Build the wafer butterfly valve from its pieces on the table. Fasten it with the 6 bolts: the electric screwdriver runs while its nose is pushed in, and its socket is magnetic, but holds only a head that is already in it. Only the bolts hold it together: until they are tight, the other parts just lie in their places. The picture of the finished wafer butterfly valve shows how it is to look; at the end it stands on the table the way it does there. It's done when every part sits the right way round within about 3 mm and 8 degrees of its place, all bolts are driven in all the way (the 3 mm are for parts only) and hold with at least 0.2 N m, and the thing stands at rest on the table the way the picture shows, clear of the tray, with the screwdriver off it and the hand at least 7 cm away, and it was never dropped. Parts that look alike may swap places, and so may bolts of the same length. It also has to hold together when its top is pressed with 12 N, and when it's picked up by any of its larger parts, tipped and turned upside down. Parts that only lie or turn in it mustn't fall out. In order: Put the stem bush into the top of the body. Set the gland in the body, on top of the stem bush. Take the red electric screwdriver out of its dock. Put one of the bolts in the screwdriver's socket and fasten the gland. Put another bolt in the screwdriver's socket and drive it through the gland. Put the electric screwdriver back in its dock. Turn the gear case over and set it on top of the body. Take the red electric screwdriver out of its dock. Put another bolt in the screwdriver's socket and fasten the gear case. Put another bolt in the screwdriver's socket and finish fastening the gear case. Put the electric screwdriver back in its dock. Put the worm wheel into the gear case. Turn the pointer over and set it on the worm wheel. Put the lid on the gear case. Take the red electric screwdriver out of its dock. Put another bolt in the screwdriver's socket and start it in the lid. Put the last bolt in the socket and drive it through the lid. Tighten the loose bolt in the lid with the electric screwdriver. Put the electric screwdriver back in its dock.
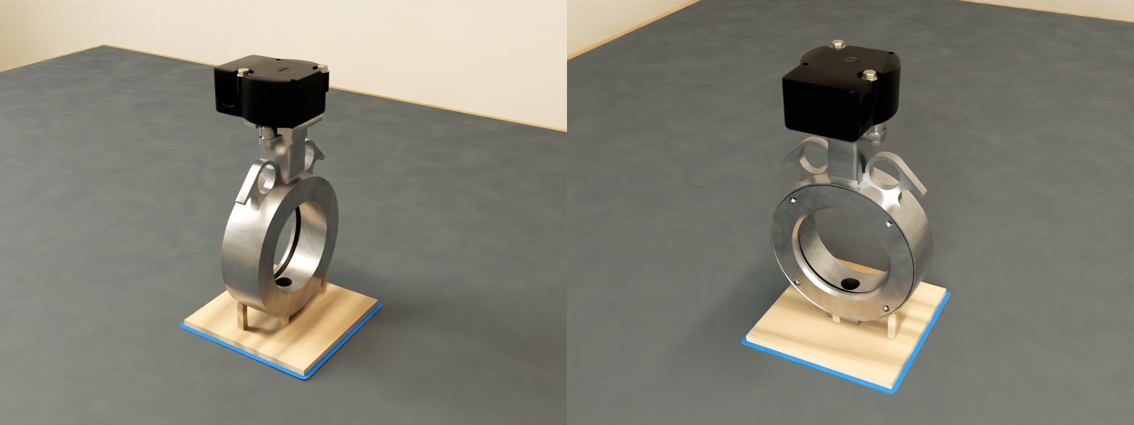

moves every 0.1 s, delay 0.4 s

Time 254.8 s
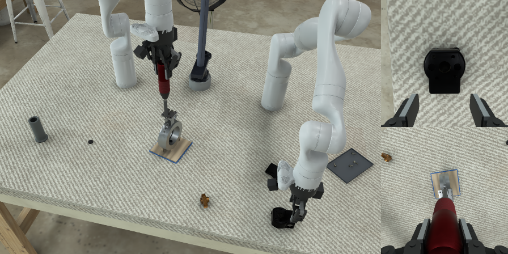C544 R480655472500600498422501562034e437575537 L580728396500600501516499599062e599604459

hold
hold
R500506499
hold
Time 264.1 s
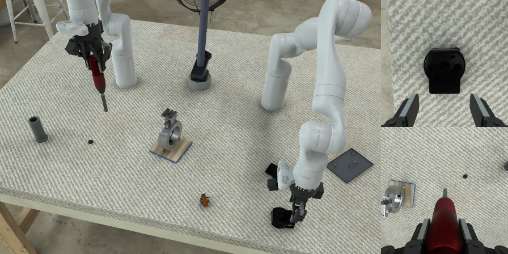C544 R423655478501600498405501530034e422569557 L580728396500600501516499599062e599604459

R453505507500492500500
R453504506500492500500
R451504505500491500500
R450504505500491501500
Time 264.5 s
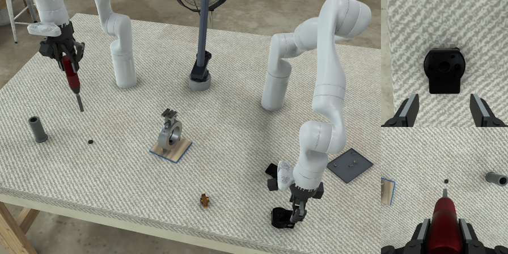C544 R401657481501600499401501517034e419570557 L580728396500600501516499599062e599604459

R449505507500491501500
R451505506500491500500
R452506506500492500500
R461508505500494500500
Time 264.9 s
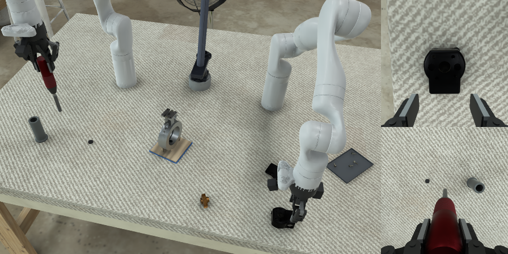C544 R380660483501600499400501504034e413571554 L580728396500600501516499599062e599604459

R473510503500495501500
R486513501
R494512501
R498509501500500500500
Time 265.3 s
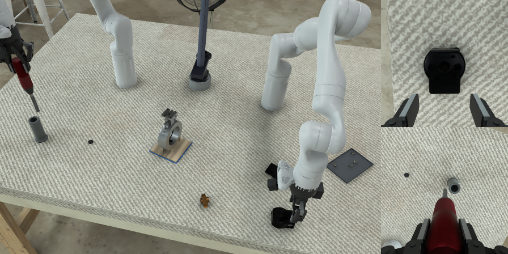C544 R361663485501600499400501492034e405574550 L580728396500600501516499599062e599604459

R500504500
R501501500
hold
hold
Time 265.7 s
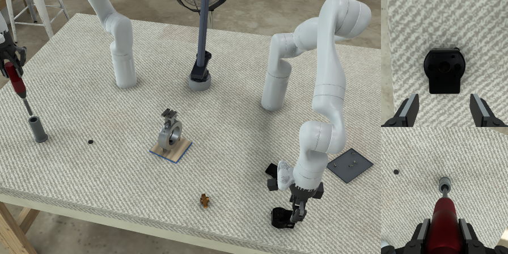C544 R356668486501600499401501489034e402575549 L580728396500600501516499599062e599604459

hold
hold
hold
hold
hold
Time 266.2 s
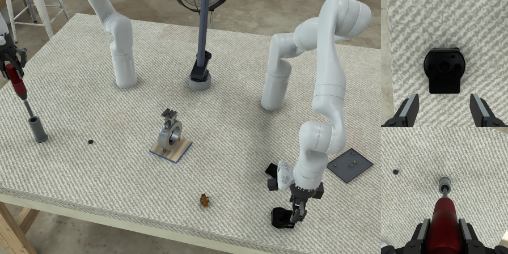C544 R357669486501600499401501489034e402575549 L580728396500600501516499599062e599604459

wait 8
R500500500
R500503500
R500509500
R500515500
R500522500e493503498
R500526500
R500529500
R500530500
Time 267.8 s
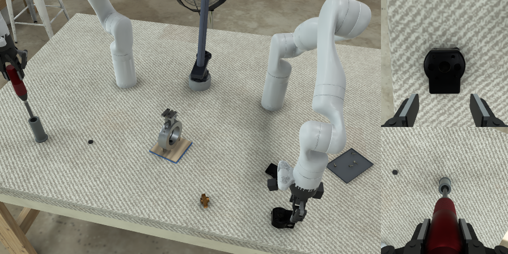C544 R357672486501600499401501489034e402575548 L580728396500600501516499599062e599604459

R500530500
R500527500
R500521500
R501515501
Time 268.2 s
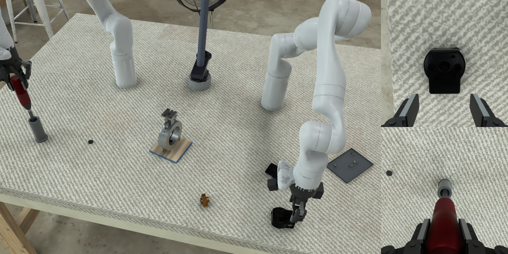C544 R357684486501600499401501489034e398576546 L580728396500600501516499599062e599604459

R500508500
R500504500
hold
hold
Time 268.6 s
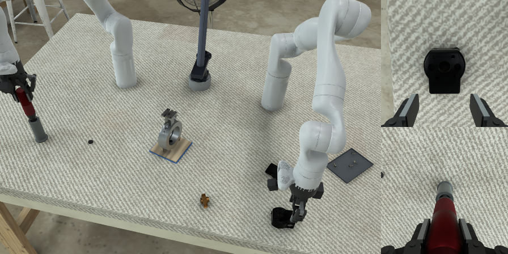C544 R357695486501600499401501489034e396578543 L580728396500600501516499599062e599604459

hold
hold
hold
R500500500500499500516
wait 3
R500501500
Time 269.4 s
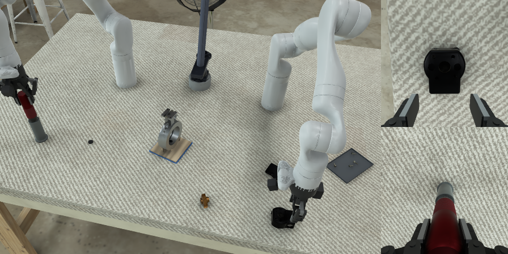C544 R357697486501600499401501489034e395579543 L580728396500600501516499599062e599604459

hold
hold
hold
hold
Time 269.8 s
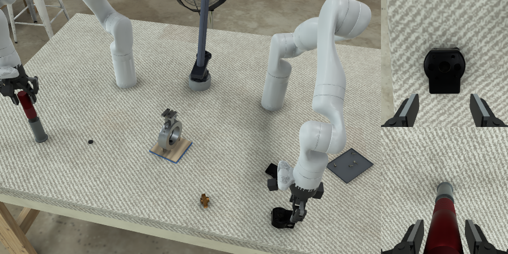C544 R357697486501600499401501489051e395579543 L580728396500600501516499599062e599604459

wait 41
L500501500
L500503500
L500507500
L500514501500499500500
L500518501
L500519501500500501500
L500516500
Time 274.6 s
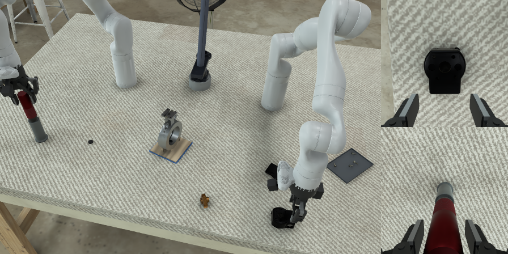C544 R357697486501600499401501488051e395579543 L580728396500600501516499599062e599605458

L500514501
L499509500
L500504499
hold
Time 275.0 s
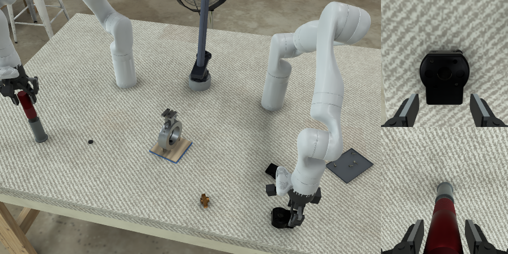C544 R357697486501600499401501488051e395579543 L580735396500600501515499599062e599608455

L500501500
hold
hold
hold
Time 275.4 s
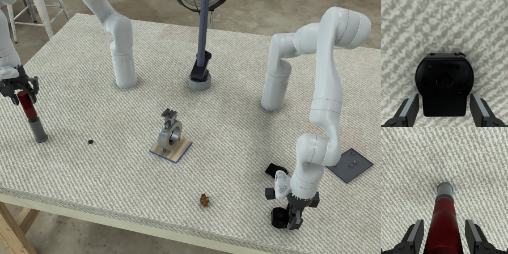C544 R357697486501600499401501488051e395579543 L580739396499600501515499599062e599609454

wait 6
L500500500500500500489
hold
hold
hold
hold
L500500500500500500490
hold
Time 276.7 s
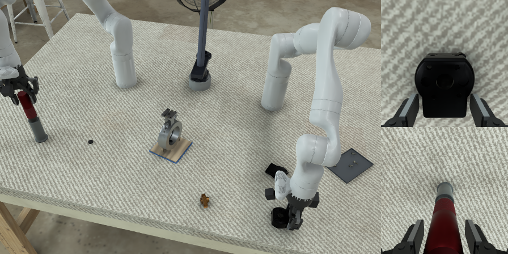C544 R357697486501600499401501488051e395579543 L580739396499600501515499599051e599609454

hold
hold
hold
L500500500500500500490
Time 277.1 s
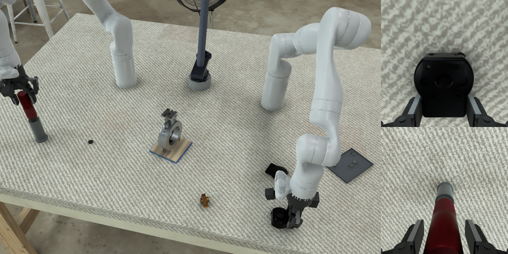C544 R357697486501600499401501488051e395579543 L580739396499600501515499599049e599609454

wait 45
R500499500
R500497500 L500498500
R500489500 L500494500
R500482500 L500488499
R500474500 L498481500500499501500
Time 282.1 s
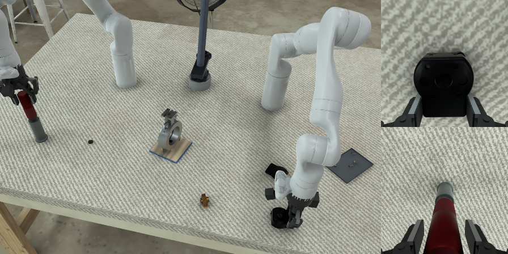C544 R357697486501600499401501488051e395579543 L580739396499600501515499599049e599609454

R501471499500501499500 L495477503501498502500
R507471497499503497500 L483474509502496506500
R515479496499505493500 L471473516503492510500
R525487492499509487500 L463474520504490513500
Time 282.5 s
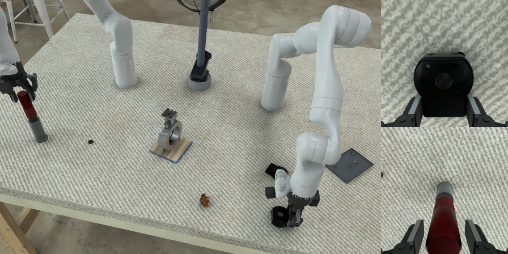C544 R357691486501600499401501488051e397577545 L580736396499600501515499599049e599607456

R534494488499513482500 L460476523506489515500
R541500486499515480500 L459478525507489516500
R543500486499516478531 L458477524507489517500
R544502486501516477500 L458478524508489517500
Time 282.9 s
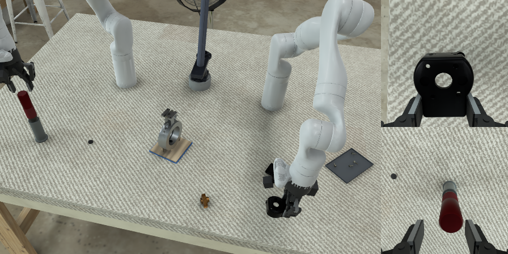C544 R361680484508600497400508494051e398576547 L571725401489599503507498600049e602601462

R544502486502516477500 L458478524509489516500
R545501486503515476500 L457478524510490516500
R544500486504514476500 L457478525510490516500
R546501485505514474500 L458478524511490516500
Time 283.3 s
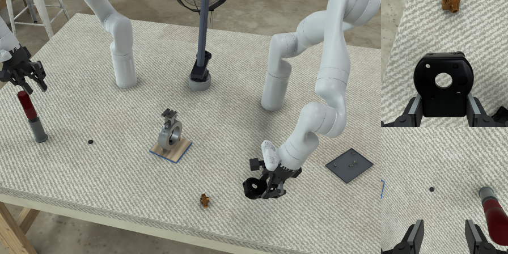C544 R378680479535593491408536515065e394578544 L554715411466594508492488599049e607597467

R549501485506514473500 L458477524511490515500
R547501486508512474500 L457477524512491515500
R545500486508510475500 L457477524512492516500
R543500486509509475500 L457477523513492516500
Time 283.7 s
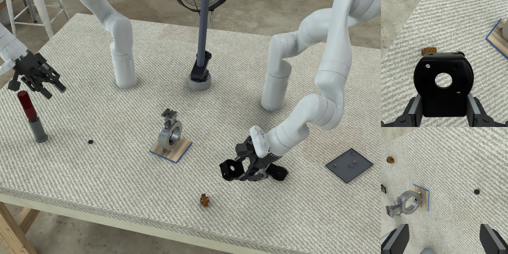C544 R397680473562577486430562536082e388582540 L535706422444582514481471594049e611596469

R543500486509509474500 L457477523513492515500
R544500486510507474500 L456476524514493515500
R543500486510506475500 L455475527515494516500
R543500486511505475500 L456476526515494516500
